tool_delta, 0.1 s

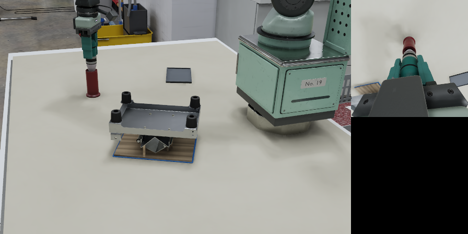R -270 440 1334, -1 100 0, 21 0 98, 35. Camera 591, 1 45 89, 100 -2 0

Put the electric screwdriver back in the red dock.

R500500500500500500466
